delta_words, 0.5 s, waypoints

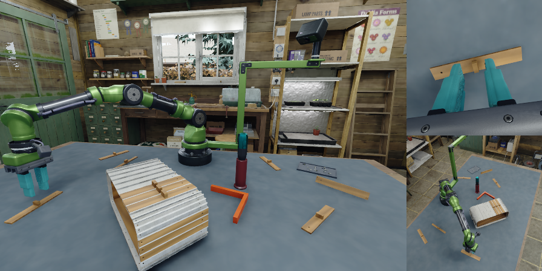R -503 304 504, 0 100 -2, -23 -2 -97, 30. Camera 366, 0 26 97, 100 0 0

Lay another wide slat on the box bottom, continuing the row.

R left 14 down 16 away 3 ccw 3
